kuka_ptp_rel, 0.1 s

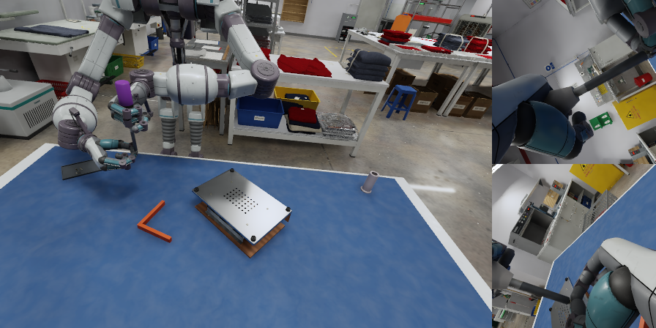R joints 37 23 -37 81 107 -41 26, 703 65 990, -26 97 -2, 94 25 -23, 0, tips 23 49 133, 28 64 135, 9 55 83. L joints 67 34 -82 111 -28 -86 5, 748 124 1136, 66 75 -3, -75 65 -8, 0, tips 48 -74 129, 29 -47 85, 8 -47 83. Torso joints 567. Base. Camera 1327 406 1461, -80 2 -60, -5 99 10

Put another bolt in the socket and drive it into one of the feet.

R: PTP_REL {A1 -0.03, A2 0.04, A3 0.00, A4 0.07, A5 -0.02, A6 0.02, A7 0.04}
